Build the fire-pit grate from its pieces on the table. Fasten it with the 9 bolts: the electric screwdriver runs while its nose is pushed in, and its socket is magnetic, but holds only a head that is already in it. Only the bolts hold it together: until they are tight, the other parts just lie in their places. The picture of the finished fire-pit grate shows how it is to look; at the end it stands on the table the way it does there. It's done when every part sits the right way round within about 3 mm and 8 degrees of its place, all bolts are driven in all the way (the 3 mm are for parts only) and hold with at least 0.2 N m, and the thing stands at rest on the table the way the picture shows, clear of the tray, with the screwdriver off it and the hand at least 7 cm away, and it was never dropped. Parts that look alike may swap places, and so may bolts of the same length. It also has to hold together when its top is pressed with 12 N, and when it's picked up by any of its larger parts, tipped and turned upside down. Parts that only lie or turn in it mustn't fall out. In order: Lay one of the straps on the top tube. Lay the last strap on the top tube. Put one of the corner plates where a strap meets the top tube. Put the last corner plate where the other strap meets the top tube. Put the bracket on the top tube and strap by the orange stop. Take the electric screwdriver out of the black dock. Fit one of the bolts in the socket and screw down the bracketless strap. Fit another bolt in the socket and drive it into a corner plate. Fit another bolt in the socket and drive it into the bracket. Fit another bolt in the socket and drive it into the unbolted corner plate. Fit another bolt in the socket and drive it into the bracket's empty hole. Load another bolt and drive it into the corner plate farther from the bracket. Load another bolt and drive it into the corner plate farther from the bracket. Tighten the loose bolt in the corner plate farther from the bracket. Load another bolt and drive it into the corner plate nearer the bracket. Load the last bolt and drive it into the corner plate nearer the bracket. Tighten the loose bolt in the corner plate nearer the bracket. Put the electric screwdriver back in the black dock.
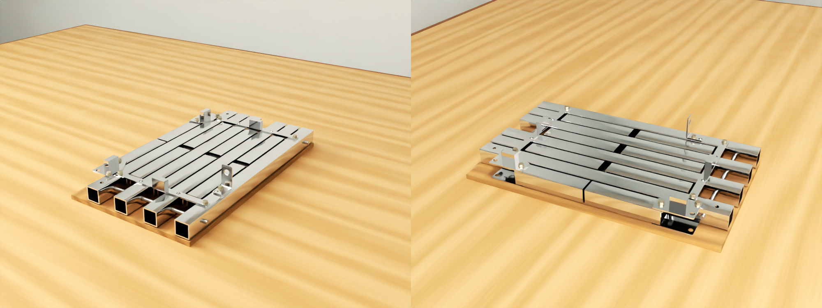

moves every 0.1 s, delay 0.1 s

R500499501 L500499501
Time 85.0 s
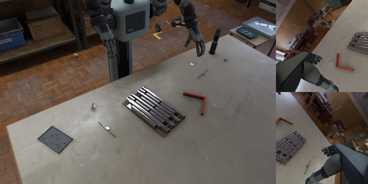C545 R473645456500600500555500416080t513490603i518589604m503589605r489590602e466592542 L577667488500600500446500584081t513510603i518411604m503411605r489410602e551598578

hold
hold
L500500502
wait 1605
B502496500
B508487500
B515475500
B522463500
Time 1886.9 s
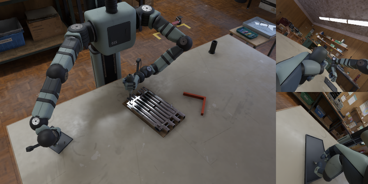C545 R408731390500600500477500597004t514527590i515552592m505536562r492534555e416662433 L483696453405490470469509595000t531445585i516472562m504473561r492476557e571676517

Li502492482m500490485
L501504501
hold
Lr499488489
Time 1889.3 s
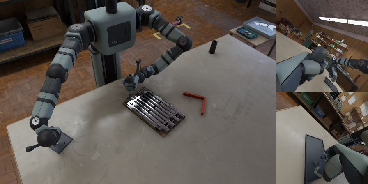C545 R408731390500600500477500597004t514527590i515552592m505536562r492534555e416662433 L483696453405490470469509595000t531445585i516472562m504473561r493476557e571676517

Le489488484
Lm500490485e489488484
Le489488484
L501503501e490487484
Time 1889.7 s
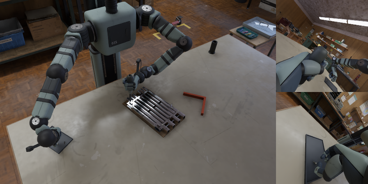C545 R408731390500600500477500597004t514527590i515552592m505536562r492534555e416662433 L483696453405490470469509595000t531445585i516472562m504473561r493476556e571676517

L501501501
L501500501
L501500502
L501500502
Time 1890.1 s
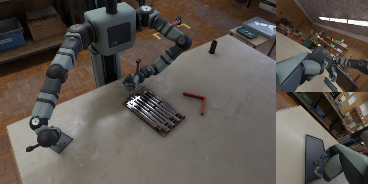C545 R408732390500600500477500597004t514527590i515552592m505536562r492534555e416662433 L483696452405490470469509595000t531445585i516472562m504473561r493476556e569671513

L501499502t497495497m501490485
L501499502
L501498502r499488489
L501496501
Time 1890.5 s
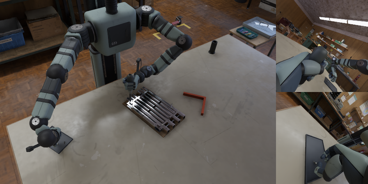C545 R408732390500600500477500597004t514527590i515552592m505536562r492534555e416662433 L484695453405490470469509595000t531445585i516472562m505473561r493476556e570671514

L500494501
L500492501
L500493502
Lm500490485
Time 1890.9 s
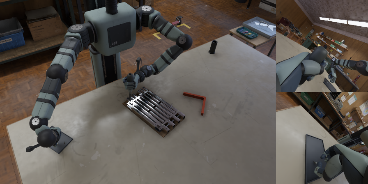C545 R408731390500600500477500597004t514527590i515552592m505536562r492534555e416662433 L484693452405490470469509595000t531445585i516472562m505473561r493476556e570670514

hold
L500499501t498494497
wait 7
Lr498488489
hold
Li501491483m499490485
hold
Lt497493496r499488489
hold
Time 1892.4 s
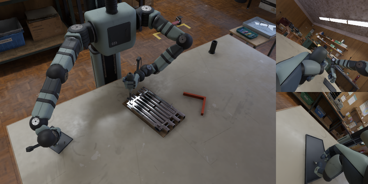C545 R408732390500600500477500597004t514527590i515552592m505536562r492534555e416662433 L484693452405490470469509595000t530445586i516472562m505473561r492476556e570670513

hold
Lm501490485
hold
hold
Lt498493495i502492482
hold
hold
hold
hold
hold
hold
hold
Lt498494496
Lr500488489
hold
Li502492483
Lr499488489
hold
hold
Lt498494497
hold
hold
hold
Lr498488489
Lm500490486
hold
hold
Lt497494496
hold
hold
hold
hold
Lr499488489
hold
hold
hold
hold
hold
hold
hold
hold
hold
Li502492482
hold
hold
hold
Lt498494497
hold
hold
hold
hold
hold
hold
hold
hold
Lt498494496
hold
hold
hold
hold
hold
hold
hold
Lt497494496
hold
hold
Lr500488489
hold
hold
Lr499488489
hold
Lm499490485
hold
hold
hold
Lm500490485r498488489
hold
hold
hold
Lm501490485
hold
hold
hold
Lr499488489
hold
hold
hold
hold
hold
hold
hold
hold
hold
Lm500490485
hold
Lt498495497
hold
hold
hold
Lt498494497
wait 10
Li502491483
L502496498500497500500
L505491492500494500500
L507491487501490500500t497493496
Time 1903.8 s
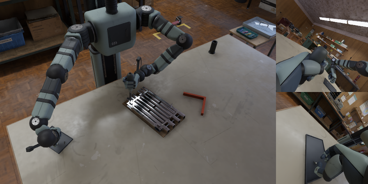C545 R408732390500600500477500597004t514527590i515552592m505536562r492534555e416662433 L484692451406489467466509594000t531445586i516472562m505473561r493476556e570669513

L508494483501486499500
L507498482501486499500
L506500483500488500500
L504503489500491500500
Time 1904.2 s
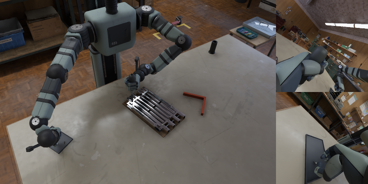C545 R408732390500600500477500597004t514527590i515552592m505536562r492534555e416662433 L488690443413490451450508587000t531445586i516472562m505473561r493476556e567672511

L503506495t498493495
L501504499500498499500
L500502501r500488489
hold
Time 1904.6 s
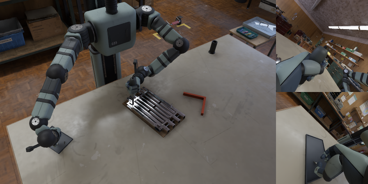C545 R408732390500600500477500597004t514527590i515552592m505536562r492534555e416662433 L489693440417490446445508583000t531445585i516472562m505473561r493476556e565675511

L500499502500500500500m499490486
Lr499488489
hold
hold
Lt497494496
Lm500490486
hold
Lr498488489
Lt498494497
Lm501490485
hold
hold
hold
hold
Lt497494496
hold
hold
Lr499488489
hold
hold
hold
hold
Lm500490486
Lt498495497
hold
Li501492482
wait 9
Li502492482
hold
hold
hold
hold
Lm499490485
hold
hold
Lt497494497
Lm500490485
hold
hold
Lm501490485
hold
hold
hold
Lt498494496
Lr500488489
hold
hold
hold
Lr499488489
hold
hold
hold
Lr498488489
hold
hold
L500500501m500490485
L499502501
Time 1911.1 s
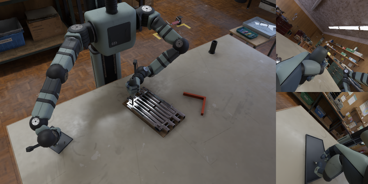C545 R408732390500600500477500597004t514527590i515552592m505536562r492534555e416662433 L488693440417490446445508583000t531445586i516472562m505473561r493476556e565675511

L499503501
L500502501
L501501502
L501501502
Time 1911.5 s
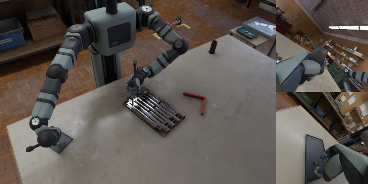C545 R408732390500600500477500597004t514527590i515552592m505536562r492534555e416662433 L488694440417490446445508583000t531445586i516472562m505473561r493476556e565676510

hold
hold
hold
hold
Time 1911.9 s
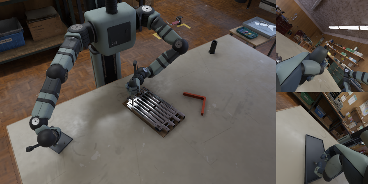C545 R408731390500600500477500597004t514527590i515552592m505536562r492534555e416662433 L488694440417490446445508583000t531445586i516472562m505473561r493476556e565676510

hold
Lt498493496
hold
hold
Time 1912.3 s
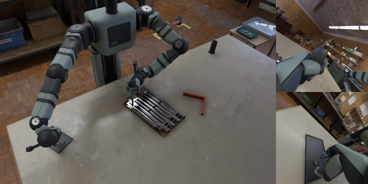C545 R408732390500600500477500597004t514527590i515552592m505536562r492534555e416662433 L488694440417490446445508583000t531445586i516472562m505473561r493476556e565676511

hold
L500501502
L500503502
hold
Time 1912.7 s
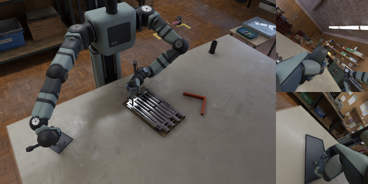C545 R408731390500600500477500597004t514527590i515552592m505536562r492534555e416662433 L488695440417490446445508583000t531445586i516472562m505473561r493476557e565676510

hold
L500502502i502492483
L500503502m499490486
L500503501r499488488
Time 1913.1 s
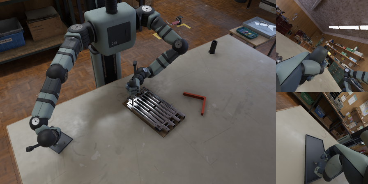C545 R408731390500600500477500597004t514527590i515552592m505536562r492534555e416662433 L488695440417491446445508583000t531445586i516472562m505473561r493476557e565677510

hold
L501502501
L501502501
hold
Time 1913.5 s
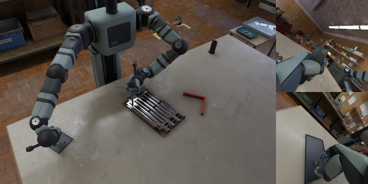C545 R408731390500600500477500597004t514527590i515552592m505536562r492534555e416662433 L488696440417491446445508583000t531445586i516472562m504473561r493476556e565677510

L501503501m500490485
L501503502r499488489
hold
Lt497494496
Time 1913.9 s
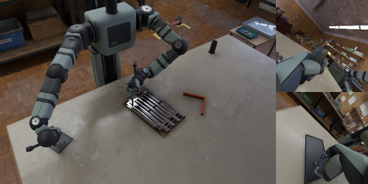C545 R408731390500600500477500597004t514527590i515552592m505536562r492534555e416662433 L488696440417491446445508583000t531445586i516472562m504473561r493476556e564677510

L501503502
Lm501490486
L500503502
hold
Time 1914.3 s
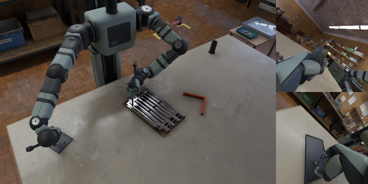C545 R408731390500600500477500597004t514527590i515552592m505536562r492534555e416662433 L488696440417491445445508583000t531445585i516472562m505473561r493476557e564677510

L500503501
hold
hold
L501503501i502492482m500491485
